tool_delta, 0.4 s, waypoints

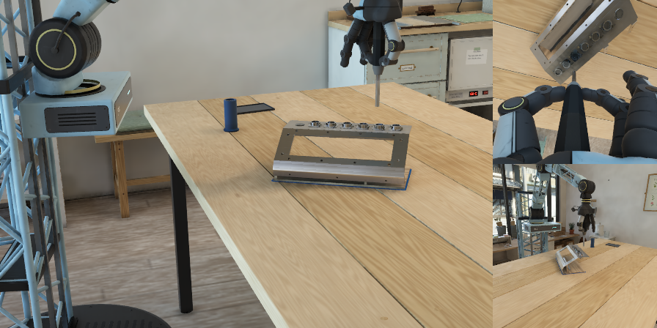R 309 317 1755, -1 100 -1, -46 0 89, 21, tips 0 -25 158, 30 94 176, 0 19 160, -30 95 176. Camera 579, -1 31 95, 100 3 0

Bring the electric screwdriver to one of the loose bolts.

R479426523501499500485t500512494i500500500m500479488r500500500
